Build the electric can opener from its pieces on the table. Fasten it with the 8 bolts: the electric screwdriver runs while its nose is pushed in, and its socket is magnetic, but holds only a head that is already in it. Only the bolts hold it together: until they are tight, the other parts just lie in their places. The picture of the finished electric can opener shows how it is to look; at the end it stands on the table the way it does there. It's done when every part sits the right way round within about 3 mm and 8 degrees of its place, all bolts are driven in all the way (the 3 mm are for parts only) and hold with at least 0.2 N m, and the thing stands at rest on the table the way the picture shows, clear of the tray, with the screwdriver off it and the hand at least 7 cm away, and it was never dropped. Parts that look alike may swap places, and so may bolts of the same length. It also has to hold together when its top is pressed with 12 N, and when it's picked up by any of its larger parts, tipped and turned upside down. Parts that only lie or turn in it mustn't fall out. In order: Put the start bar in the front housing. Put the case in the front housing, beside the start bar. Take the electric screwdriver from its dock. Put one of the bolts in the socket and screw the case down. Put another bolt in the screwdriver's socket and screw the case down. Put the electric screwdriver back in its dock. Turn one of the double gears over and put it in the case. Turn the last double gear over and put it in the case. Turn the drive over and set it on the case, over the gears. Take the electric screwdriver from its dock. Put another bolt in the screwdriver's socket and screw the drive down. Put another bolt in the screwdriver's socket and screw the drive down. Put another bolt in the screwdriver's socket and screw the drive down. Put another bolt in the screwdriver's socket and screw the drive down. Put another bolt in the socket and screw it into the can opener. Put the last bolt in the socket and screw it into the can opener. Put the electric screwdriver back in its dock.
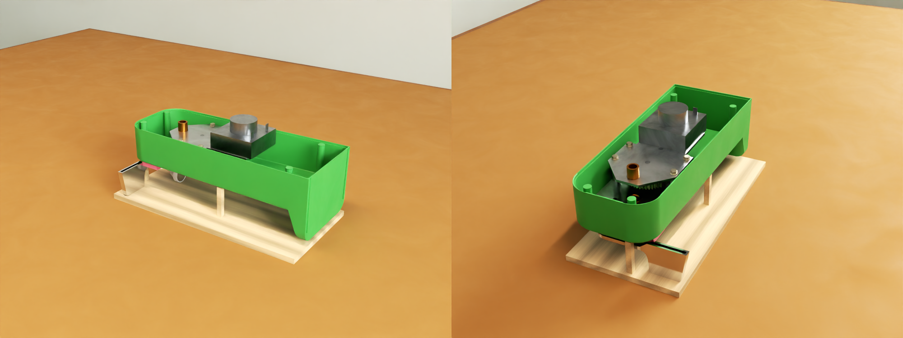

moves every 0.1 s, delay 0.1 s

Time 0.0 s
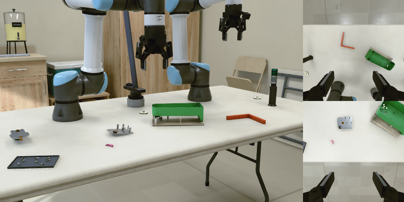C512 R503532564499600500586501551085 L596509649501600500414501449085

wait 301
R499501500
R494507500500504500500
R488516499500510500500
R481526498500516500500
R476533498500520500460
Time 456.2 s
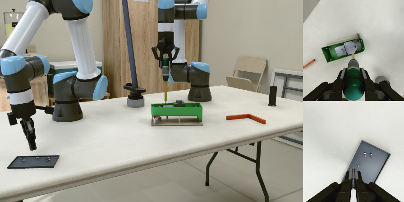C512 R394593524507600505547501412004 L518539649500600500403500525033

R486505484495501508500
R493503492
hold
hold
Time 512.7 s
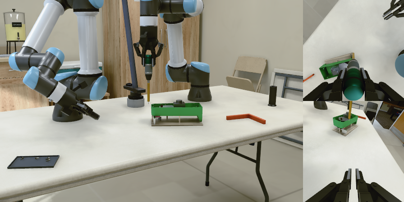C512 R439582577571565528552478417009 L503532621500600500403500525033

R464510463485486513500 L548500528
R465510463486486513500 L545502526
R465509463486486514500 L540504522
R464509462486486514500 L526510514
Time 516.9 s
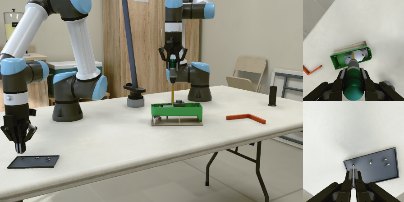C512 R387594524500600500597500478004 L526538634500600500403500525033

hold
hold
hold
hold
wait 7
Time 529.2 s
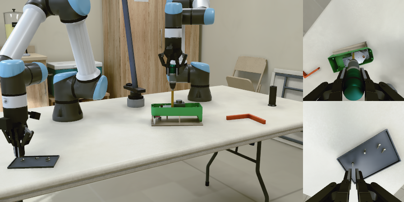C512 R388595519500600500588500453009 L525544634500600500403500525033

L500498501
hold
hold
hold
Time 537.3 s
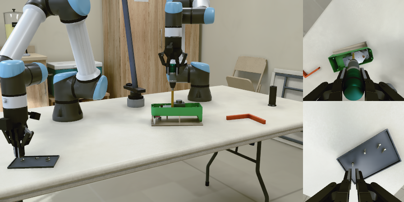C512 R388597519500600501588501453009 L526544634500600500403500525033

R500509500 L500482500
R500506500 L496473497
R500505500 L487466492
R500503500500500500503 L477470487
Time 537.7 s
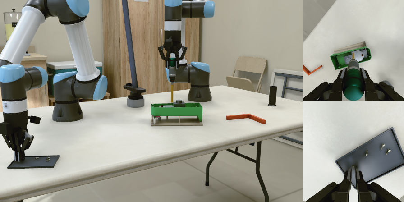C512 R388600519500600500588501453009 L523533632500600500403500525033

R500502500500500500503 L468482481
R500501500500500500495 L462494478
L461498477500500500500
R501500501 L461497476
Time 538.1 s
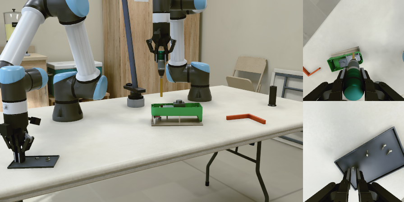C512 R388600519500600501588501453004 L508528623501600501403501525033

R501500502 L461497476
L460498477
R500501501 L460498477
R501501501 L461498477
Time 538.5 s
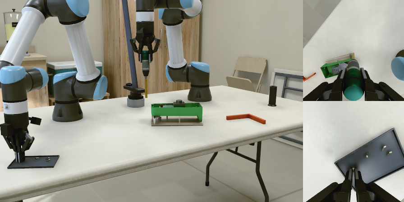C512 R388601519500600501588501453005 L491527613501600501403501525033

L461498477
L464499478
L466501480
L473506484
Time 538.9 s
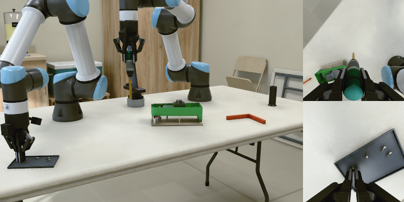C512 R389601519500600501588501453004 L474527603501600500403501525033

L485512491
L495512496
L498506499499500500500
hold
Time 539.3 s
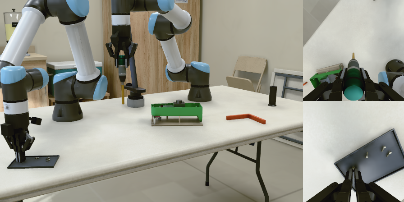C512 R389601519500600501588500453004 L470532601501600500403501525033

hold
hold
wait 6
R500501500500500500494
L500499500
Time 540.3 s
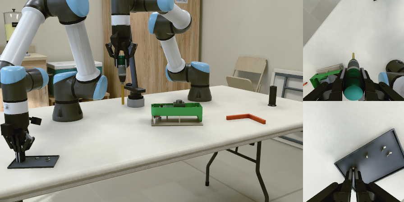C512 R389601519500600501588500453003 L470531601501600500403501525033

hold
hold
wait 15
R500499500
R500491501
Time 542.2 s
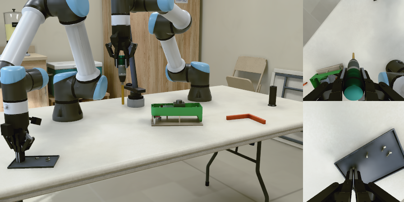C512 R389601519500600501588500453002 L470531601501600500403501525033

R502481503
R510478512504500495500
R519481523509501490500
R528486531513502485500
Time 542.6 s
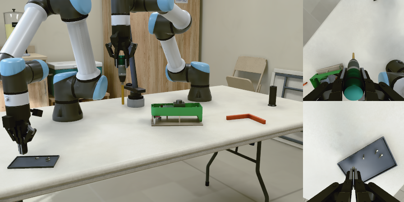C512 R393592525507600506588497452002 L470531601501600500403501525033

R534491537515503482500
R536494540516504480500
R537495541516505480500
R536495540516505481500
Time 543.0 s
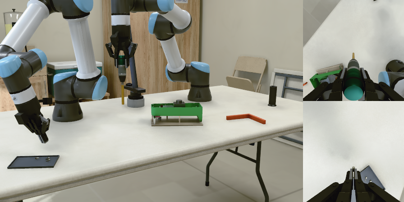C512 R408589542533591526583486445002 L470531601501600500403501525033

R536494540516506481500
R536493540516508481500
R536493540516509481500
R536493538516509482500
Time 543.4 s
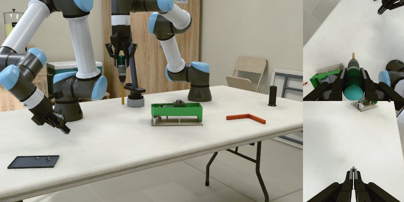C512 R423587559558571539571479433002 L470531601501600500403501525033

R536493538516510482500
R535494538515511483500
R535495539516512484500
R535495538516513485500
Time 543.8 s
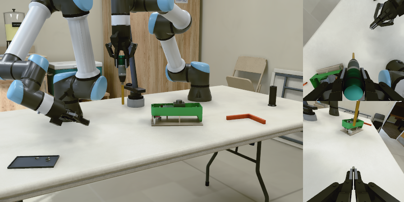C512 R438584576579545542554481418002 L470531601501600500403501525033

R534495538516513485500
R535494538516513487500
R537493537515513488500
R535494531512511491500
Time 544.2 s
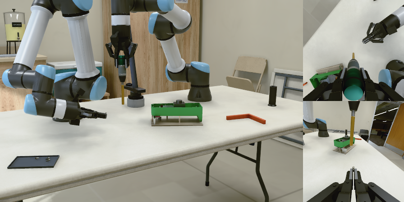C512 R454582593593519533534493406002 L470531601501600500403501525033

R533495524509508494500
R527497515504504497500
R520498508501501499500
R511499504
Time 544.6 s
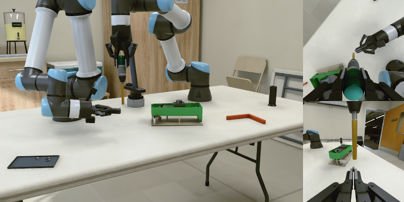C512 R466580600596512527528499404002 L470531601501600500403501525033

hold
hold
hold
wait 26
L499501501
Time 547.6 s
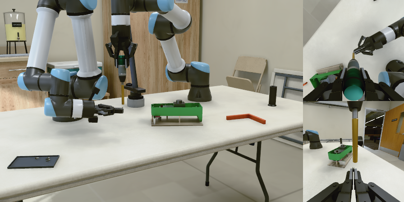C512 R467580601596512527527499404002 L470531601501600500403501525033

L499502502
L499501502
L499500502
hold
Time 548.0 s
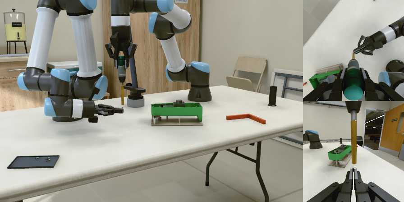C512 R467580601596512527527499404002 L470532602501600500403501525033

hold
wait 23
L500501500
L500503500
L500505500
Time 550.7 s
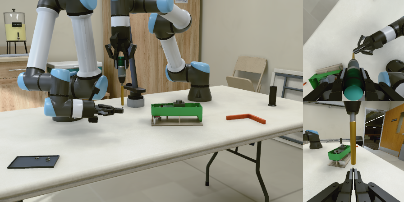C512 R467580601596512527527499404002 L470533602501600500403501525033

L500504500
L500503500
L500502500
L500502500
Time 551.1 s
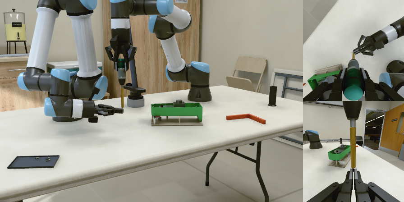C512 R467580601596512527527499404002 L470535602501600500403501525033

L500504500
L500505500
L500507500
L500505500
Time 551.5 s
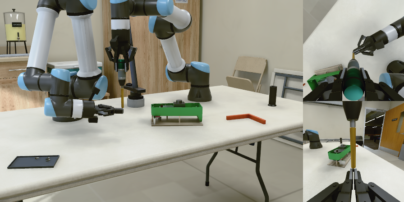C512 R467581601596512527527499404002 L470536602501600500403501525033

L500501500
L500499500
hold
hold
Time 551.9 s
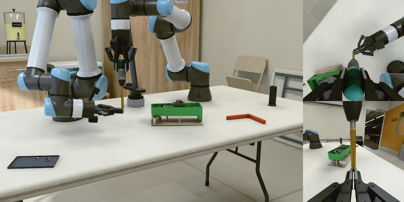C512 R467581601596512527527499404002 L470536602501600500403501525033

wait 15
R500499500501500499500
hold
hold
hold
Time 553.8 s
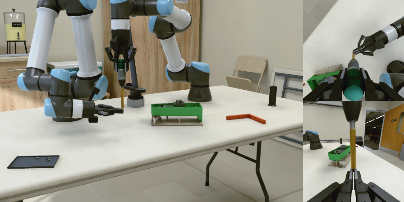C512 R467580601596511527527500404002 L470535602501600500403501525033

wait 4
R500500500500500500514
R500500500500500500504
hold
hold
hold
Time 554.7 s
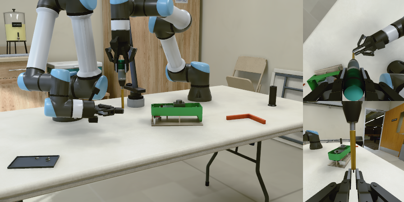C512 R467580601596511527527500404010 L470536602501600500403501525033

hold
L500498500
L500496500
L500494500
L501493500
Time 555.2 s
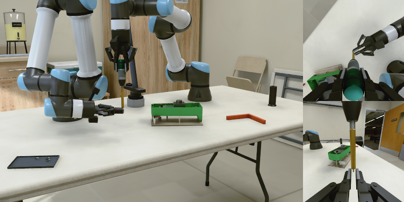C512 R467580601596511527527500404010 L470535602501600500403501525033

L501492500
L500492500
L499493500
L500495500
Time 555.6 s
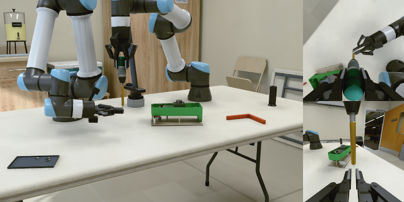C512 R467580601596511527527500404010 L470532602501600500403501525033

hold
hold
hold
hold
hold
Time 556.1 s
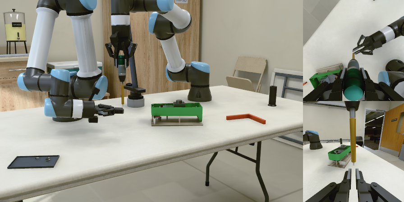C512 R467580601596511527527500404010 L470531602501600500403501525033

hold
hold
hold
hold
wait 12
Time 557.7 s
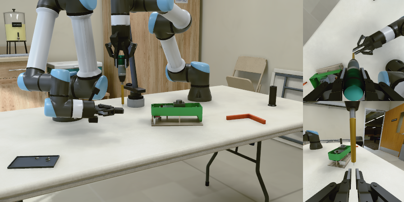C512 R467580601596511527527500404010 L470531602501600500403501525033

hold
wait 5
R493500498499500500500 L505500505
R484499495 L513500512
R476501486497496503500 L523499520
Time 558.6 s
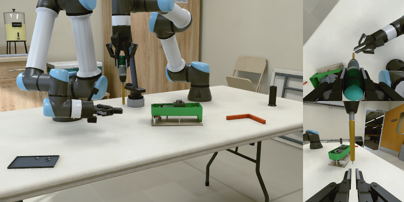C512 R463580600596511527527499404010 L472532604501600500403501525033

R471503474493490508500 L533498527
R469506464490486512500 L539498532
R471509458488484515500 L540499534
R473510457487484517500 L540500534
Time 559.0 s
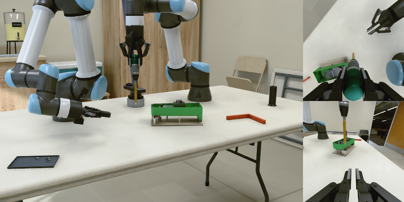C512 R450583585586531540545492411010 L488532617500600499403501525033

R473509457486485518497 L540499533
R473509456486487519500 L541499534
R473510457486488519500 L540500534
R473510456485489520500 L540499534
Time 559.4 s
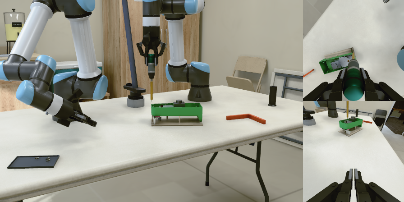C512 R439587566565560547564490424004 L506533632500600499403501525033

R473510455484491521500 L539499534
R472509454484493522500 L537500532
R472510455483494521500 L534504528
R472509455482495521500 L525509520
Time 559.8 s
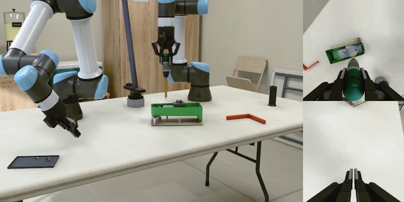C512 R427591547538585536575494434004 L522534646501600499403501525033

R472508453482497522500 L512515510
R474508455482499521500 L504513503
R476508459482500518500 L500505500
R480506467484500515500
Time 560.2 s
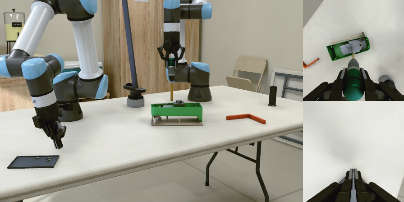C512 R415594527511599513577500436004 L525539649501600500403501525033

R486503475488500511500
R492501485492501507500 L500499500
R497501494
hold
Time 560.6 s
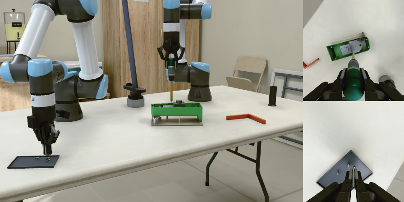C512 R411595520500600501577501436004 L525539649501600500403501525033

hold
hold
hold
hold
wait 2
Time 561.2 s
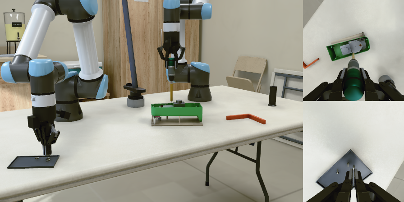C512 R411595520500600501577500436004 L525539649501600500403501525033

hold
hold
hold
hold
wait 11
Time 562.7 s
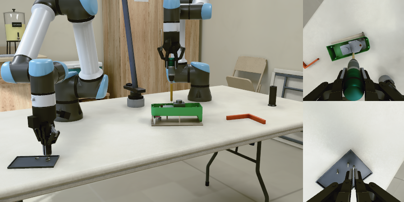C512 R411595520500600501577500436004 L525539649501600500403501525033

hold
hold
hold
hold
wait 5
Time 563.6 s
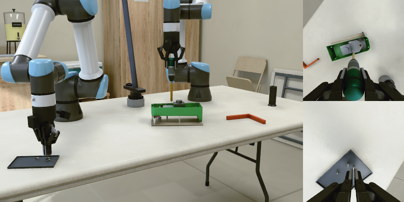C512 R411595520500600501577500436004 L525539649501600500403501525033

hold
hold
hold
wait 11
R499500499500507500500 L499502500
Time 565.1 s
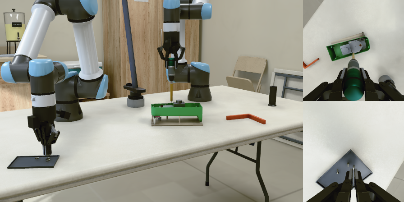C512 R411595520500600501577500436004 L525539649501600500403501525033

R498501498500514500500 L499504501
R498503498500515500500 L499505501
R499504499500513500500 L500504500
R500504499500508500500 L500503500
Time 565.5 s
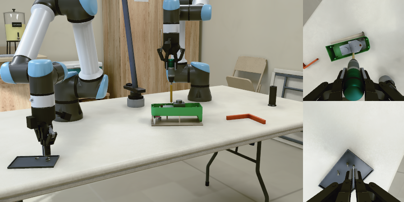C512 R411596520500600501564501423004 L525541649501600500403501525033

R500504499 L500502500
R500505500 L500502500
R500505500 L500502500
R500504500
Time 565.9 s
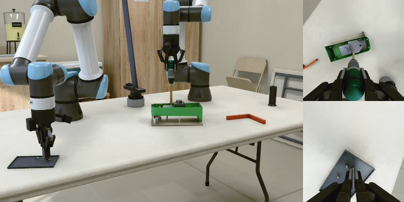C512 R410598520500600501560501420004 L525542649501600500403501525033

R500503500
R500503500
hold
hold
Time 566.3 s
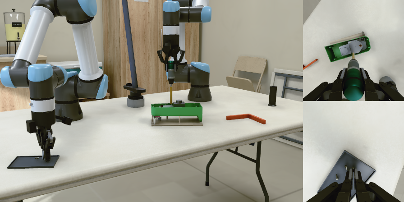C512 R410599519500600501560501420004 L525542649501600500403501525033

R499501500
R497501500
R495500499500500500497
R493500498
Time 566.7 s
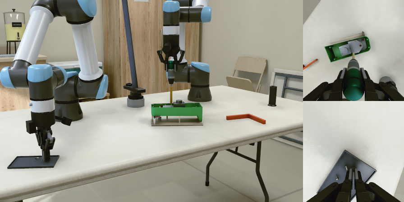C512 R410599519500600501560500420003 L525542649501600500403501525033

R491501497
R489502497500500501507
R488502497500500501497
R489502497500500500506
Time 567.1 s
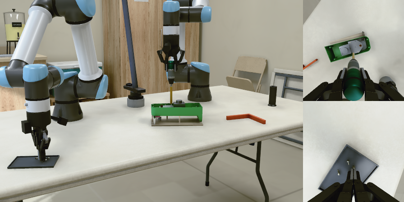C512 R406599518500600501560501420005 L525542649501600500403501525033

R490500497
R493499498
R496500499499500500506
R498500499
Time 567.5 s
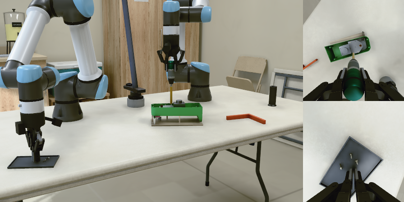C512 R402599517500600500560500420009 L525542649501600500403501525033

hold
R500497500
R500496500
R499493499
